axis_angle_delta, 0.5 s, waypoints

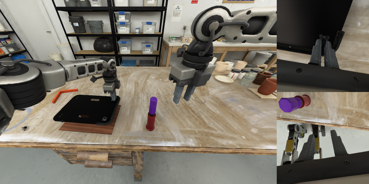R 344 -213 252, 0 0 -100, 14 -99 0, 34. L 579 44 100, 1 1 -100, 96 -28 1, 8. Base. Head -11 37. Camera 125 -16 468, 78 -15 -60, -19 -98 0

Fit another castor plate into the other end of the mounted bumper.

right position: 0.0 0.0 0.0
left position: 0.0 0.1 -0.1; rotation: 0.72 -0.10 0.68 0.1; gripper: 2.0
base: 0.0 0.0 0.0
